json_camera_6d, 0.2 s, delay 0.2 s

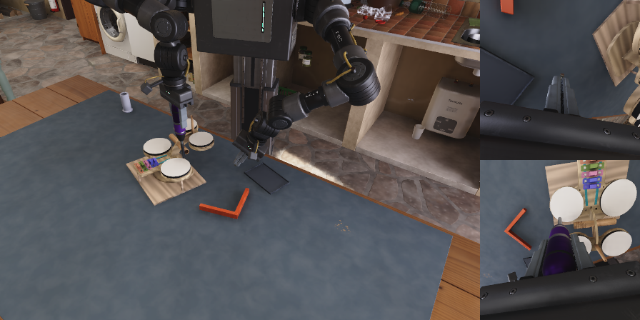R -189 -121 1048, 0 78 62, -66 -47 59, 35. L -8 6 1214, -46 58 67, -82 -57 -7, 2. Camera 823, 0 -78 -62
{"right": {"position": [-0.189, -0.121, 1.048], "rotation": [-0.751, 0.409, -0.519, -0.661, -0.466, 0.588], "gripper": 0.035}, "left": {"position": [-0.008, 0.006, 1.214], "rotation": [-0.338, 0.585, -0.737, -0.822, -0.565, -0.071], "gripper": 0.002}}

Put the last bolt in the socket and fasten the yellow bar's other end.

{"right": {"position": [-0.189, -0.122, 1.047], "rotation": [-0.751, 0.408, -0.519, -0.661, -0.467, 0.588], "gripper": 0.025}, "left": {"position": [-0.065, 0.010, 1.182], "rotation": [-0.639, 0.062, -0.767, -0.323, -0.926, 0.195], "gripper": 0.000}}
